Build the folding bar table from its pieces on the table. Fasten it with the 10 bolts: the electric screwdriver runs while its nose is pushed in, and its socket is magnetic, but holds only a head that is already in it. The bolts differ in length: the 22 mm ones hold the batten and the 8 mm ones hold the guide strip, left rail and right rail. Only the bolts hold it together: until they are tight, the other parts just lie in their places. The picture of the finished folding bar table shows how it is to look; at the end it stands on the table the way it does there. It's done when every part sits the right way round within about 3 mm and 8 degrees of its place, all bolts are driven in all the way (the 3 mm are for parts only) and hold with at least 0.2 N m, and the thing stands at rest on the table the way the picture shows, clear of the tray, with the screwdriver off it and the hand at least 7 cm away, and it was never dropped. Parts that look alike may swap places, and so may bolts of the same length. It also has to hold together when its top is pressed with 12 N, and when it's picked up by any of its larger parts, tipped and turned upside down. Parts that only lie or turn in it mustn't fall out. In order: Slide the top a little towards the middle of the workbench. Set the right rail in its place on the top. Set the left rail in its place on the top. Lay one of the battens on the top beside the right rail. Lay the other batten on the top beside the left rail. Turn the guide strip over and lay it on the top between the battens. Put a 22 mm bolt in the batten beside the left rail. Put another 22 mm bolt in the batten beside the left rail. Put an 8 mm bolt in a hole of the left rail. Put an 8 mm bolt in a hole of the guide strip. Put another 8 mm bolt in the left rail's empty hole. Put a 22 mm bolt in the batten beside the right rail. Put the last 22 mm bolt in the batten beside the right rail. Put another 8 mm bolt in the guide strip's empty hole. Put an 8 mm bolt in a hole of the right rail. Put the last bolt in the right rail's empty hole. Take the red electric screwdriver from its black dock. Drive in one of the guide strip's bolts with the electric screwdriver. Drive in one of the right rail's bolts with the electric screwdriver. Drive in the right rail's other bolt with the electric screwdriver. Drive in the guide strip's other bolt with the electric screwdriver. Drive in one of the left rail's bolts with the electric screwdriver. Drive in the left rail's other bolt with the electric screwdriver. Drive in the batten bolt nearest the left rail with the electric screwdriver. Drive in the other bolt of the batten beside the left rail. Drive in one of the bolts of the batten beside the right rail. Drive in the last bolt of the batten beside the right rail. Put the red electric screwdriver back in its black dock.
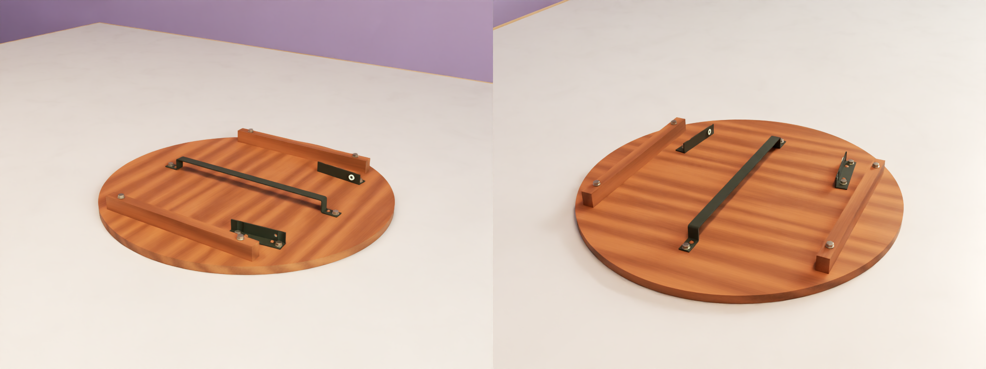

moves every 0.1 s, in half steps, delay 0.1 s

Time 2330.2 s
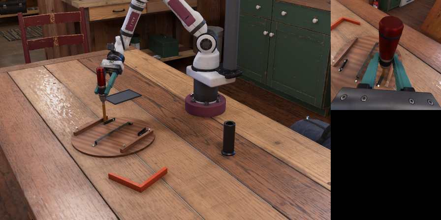C524 R437652622473554420405501533030

hold
hold
hold
hold
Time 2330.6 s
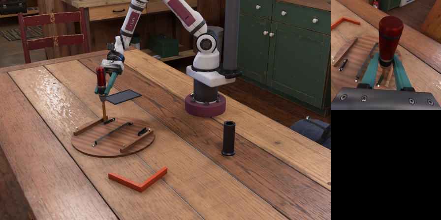C524 R437652622473554420405501533030

hold
hold
hold
hold
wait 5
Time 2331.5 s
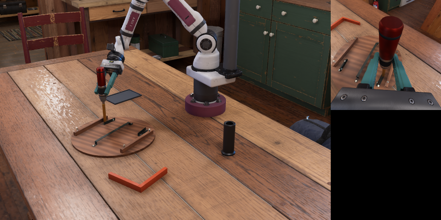C524 R437652622473554420405501533030

hold
hold
hold
hold
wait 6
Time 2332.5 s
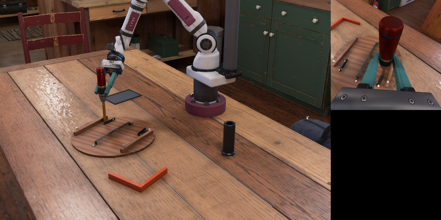C524 R437652622473554420405501533030

R500504500
hold
hold
hold
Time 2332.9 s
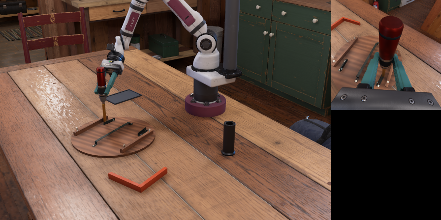C524 R437652623473554420405501533030

R500506500
hold
hold
hold
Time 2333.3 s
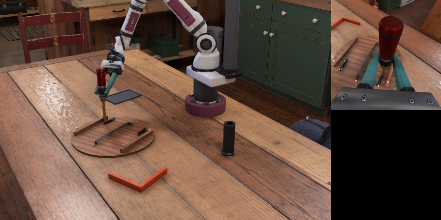C524 R437652623473554420405501533030

hold
R500506500
hold
hold
hold
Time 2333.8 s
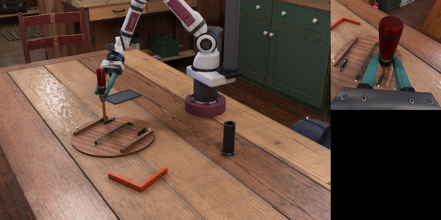C524 R437652623473554420405501533030

hold
hold
hold
hold
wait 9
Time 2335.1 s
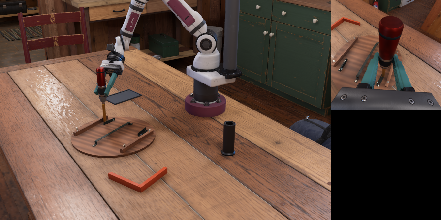C524 R437652623473554420405501533030

R500506498
R500508498
hold
hold
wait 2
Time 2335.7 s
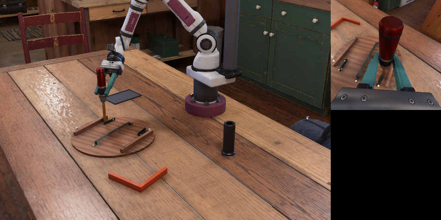C524 R437652623473554420405501533030

hold
hold
hold
hold
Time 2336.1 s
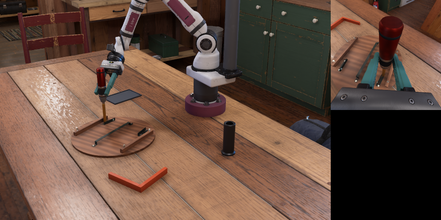C524 R437652623473554420406501533030

hold
hold
hold
hold
hold
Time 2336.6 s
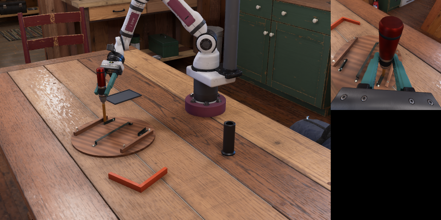C524 R437652623473554420406501533030

R500502500
R500496500
R500496500
hold
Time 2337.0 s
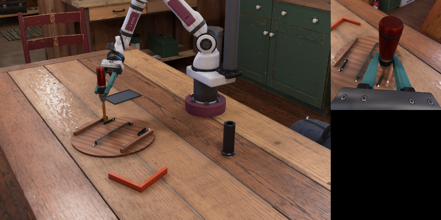C524 R437651623473554420405501533030

R500504500
R500506500
R500508500
R500510500
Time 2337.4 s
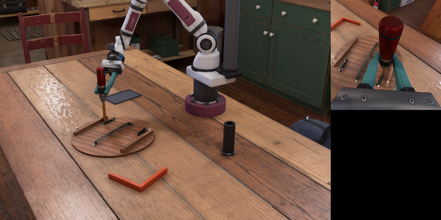C524 R437652623473554420405501533030

R500510500
hold
hold
hold
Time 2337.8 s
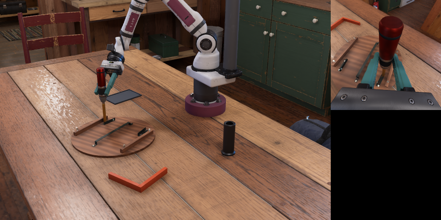C524 R437652623473554420405501533030

hold
hold
hold
hold
hold
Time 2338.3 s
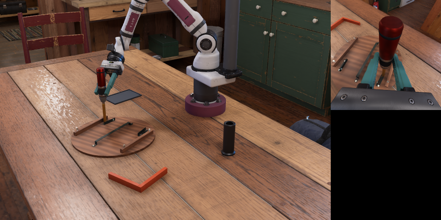C524 R437652623473554420405501533030

hold
hold
hold
hold
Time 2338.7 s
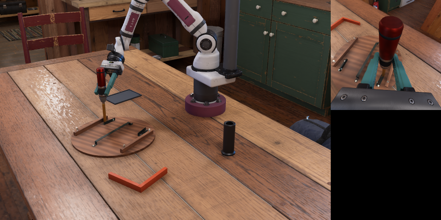C524 R437652623473554420405501533030

hold
hold
hold
hold
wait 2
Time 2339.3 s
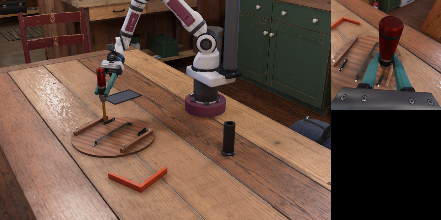C524 R437652623473554420405501533030

hold
hold
hold
hold
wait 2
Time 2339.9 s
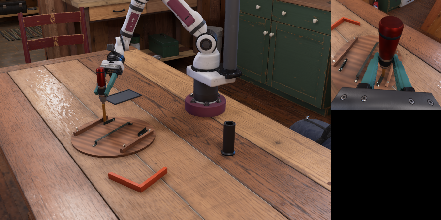C524 R437652623473554420405501533030

hold
hold
hold
hold
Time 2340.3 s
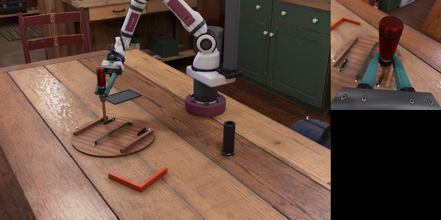C524 R437652623473554420405501533030

hold
hold
hold
hold
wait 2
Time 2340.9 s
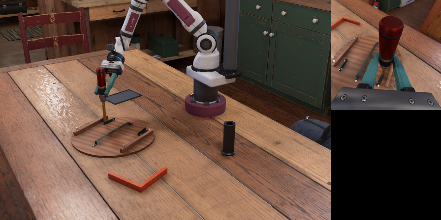C524 R437652623473554420405501533030

hold
hold
hold
hold
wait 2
